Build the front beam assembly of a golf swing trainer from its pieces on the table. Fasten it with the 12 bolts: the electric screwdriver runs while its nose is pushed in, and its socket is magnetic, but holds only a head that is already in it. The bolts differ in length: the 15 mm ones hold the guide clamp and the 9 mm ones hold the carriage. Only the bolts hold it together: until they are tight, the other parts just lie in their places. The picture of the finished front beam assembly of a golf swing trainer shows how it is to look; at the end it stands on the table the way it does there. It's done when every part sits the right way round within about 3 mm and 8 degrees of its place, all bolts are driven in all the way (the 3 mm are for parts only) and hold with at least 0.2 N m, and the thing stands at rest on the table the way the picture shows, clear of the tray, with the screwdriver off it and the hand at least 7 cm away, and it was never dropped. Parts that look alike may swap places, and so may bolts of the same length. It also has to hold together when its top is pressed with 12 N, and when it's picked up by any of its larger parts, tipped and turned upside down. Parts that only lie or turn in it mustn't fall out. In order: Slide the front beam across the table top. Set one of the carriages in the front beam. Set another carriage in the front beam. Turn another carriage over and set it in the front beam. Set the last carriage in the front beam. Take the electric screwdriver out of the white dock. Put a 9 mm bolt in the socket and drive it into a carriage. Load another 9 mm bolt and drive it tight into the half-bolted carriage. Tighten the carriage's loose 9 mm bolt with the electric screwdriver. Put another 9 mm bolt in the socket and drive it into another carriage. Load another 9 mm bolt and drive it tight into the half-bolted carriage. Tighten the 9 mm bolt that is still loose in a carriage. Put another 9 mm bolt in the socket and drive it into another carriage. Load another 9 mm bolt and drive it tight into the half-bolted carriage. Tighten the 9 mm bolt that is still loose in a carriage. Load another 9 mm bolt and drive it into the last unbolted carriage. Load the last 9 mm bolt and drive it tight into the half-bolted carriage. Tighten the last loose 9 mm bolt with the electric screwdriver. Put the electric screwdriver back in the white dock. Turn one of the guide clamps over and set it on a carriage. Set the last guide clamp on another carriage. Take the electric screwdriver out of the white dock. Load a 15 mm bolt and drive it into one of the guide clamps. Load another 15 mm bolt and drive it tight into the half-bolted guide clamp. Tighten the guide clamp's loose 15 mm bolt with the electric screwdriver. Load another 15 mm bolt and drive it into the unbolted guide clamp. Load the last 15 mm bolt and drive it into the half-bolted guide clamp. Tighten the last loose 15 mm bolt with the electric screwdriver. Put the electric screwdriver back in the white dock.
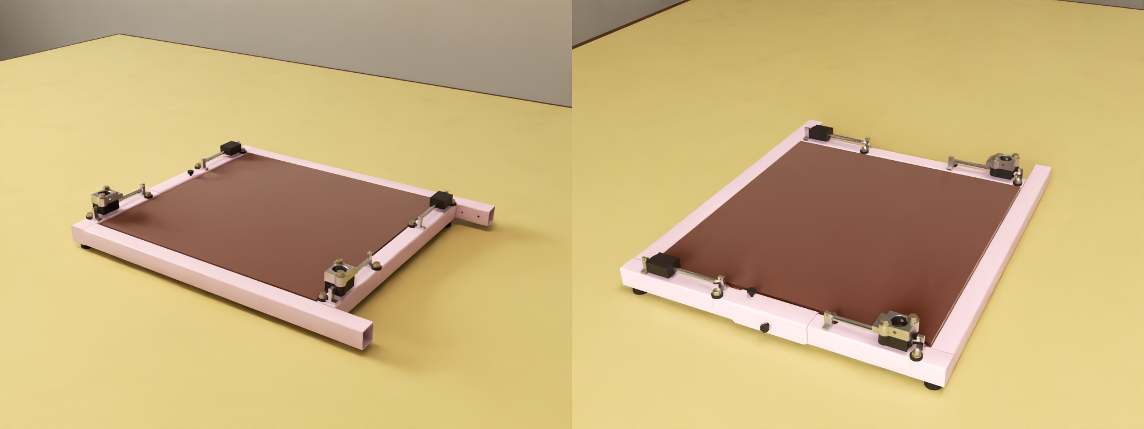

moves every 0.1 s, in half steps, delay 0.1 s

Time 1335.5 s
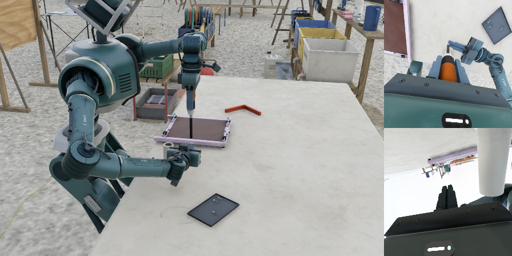C523 R501657569524514596403500524002e427623481 L500619569499600500485500401030e503577643

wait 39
L502500501
L502504501
L504510502
L504512500
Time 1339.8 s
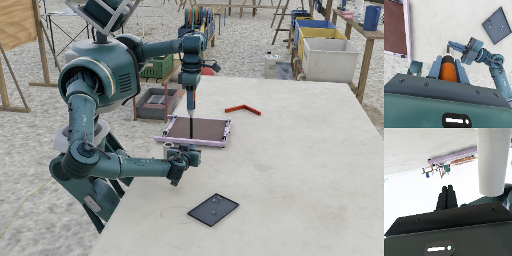C523 R501657569524514596403500524002e427623481 L501620569499600500485500401030e503577643

L504512500
L504512500
L503508499
L503506499
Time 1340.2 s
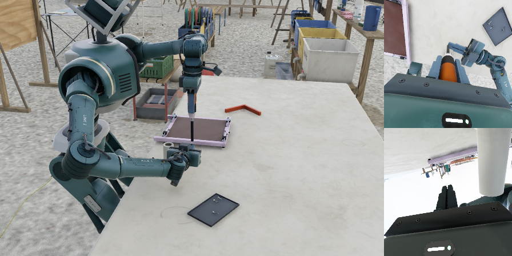C523 R501657569524514596403500524002e427623481 L502623569499600500485500401030e504579643

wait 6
L498500499
hold
L498500499
hold
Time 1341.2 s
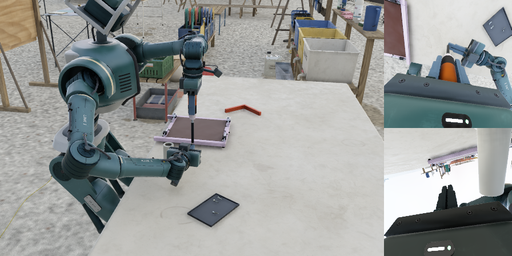C523 R501657569524514596403500524002e427623481 L502623569499600500485500401030e504579643

L500500500
L500502500
hold
hold
R500498500
L500500500
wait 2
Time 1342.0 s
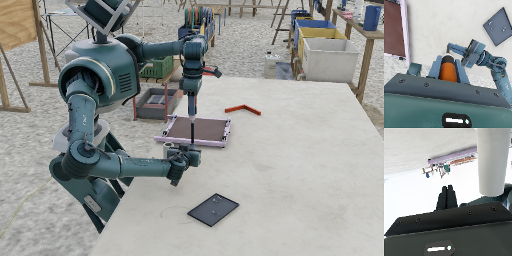C523 R501657569524515596403500524002e427623481 L502624569499600500485500401030e504579643

hold
hold
Le499488502
hold
hold
